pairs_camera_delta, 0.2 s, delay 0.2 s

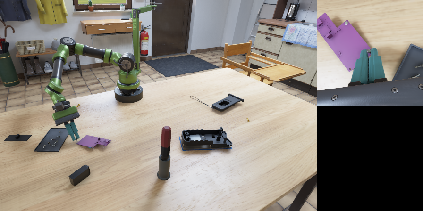R -349 133 838, 39 92 2, -80 35 -49, 6. Camera 584, 3 -86 -52

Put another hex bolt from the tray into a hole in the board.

position x=+0 y=+2 z=+2 rotation rx=+0.1 ry=-0.2 rz=+0.0 grip=-6
